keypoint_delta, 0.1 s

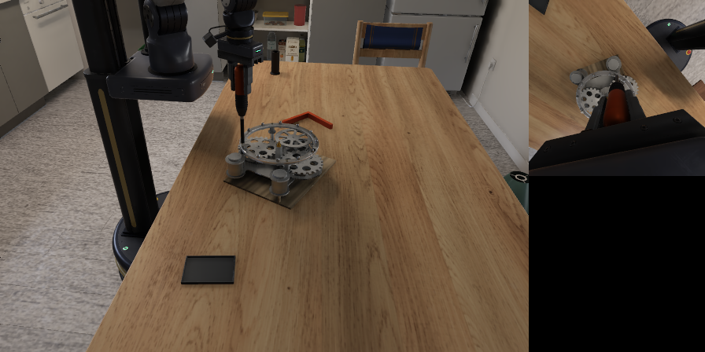R -59 399 972, -1 100 0, -80 0 60, 33. Base. Camera 1439, 0 57 82, 100 -1 0

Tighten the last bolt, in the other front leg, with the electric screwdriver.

R499504501473500518526501479 B500500500
